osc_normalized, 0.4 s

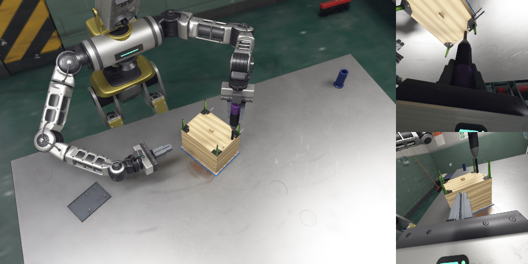R 456 -34 933, -1 100 -9, 100 1 -1, 2. L 537 206 1065, 25 -19 -95, 62 78 0, 34. Base. Camera 1176 -326 2148, -49 29 -82, 52 85 -1

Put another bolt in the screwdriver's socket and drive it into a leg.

[0.004, 0.096, 0.013, 0.005, -0.026, 0.002, 0.99, 0.003, -0.006, -0.001, 0.000, 0.000, 0.000, 0.57, 0.000, 0.000, 0.000]
